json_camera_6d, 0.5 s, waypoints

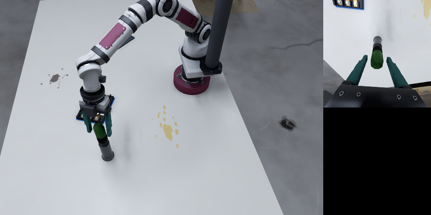R -205 76 859, -4 76 65, 97 18 -15, 58. Camera 1661, 1 -62 -78
{"arm": {"position": [-0.205, 0.076, 0.859], "rotation": [0.225, -0.631, 0.743, 0.974, 0.176, -0.145], "gripper": 0.058}}

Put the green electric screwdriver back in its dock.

{"arm": {"position": [-0.205, 0.039, 0.812], "rotation": [0.227, -0.632, 0.741, 0.973, 0.176, -0.147], "gripper": 0.058}}
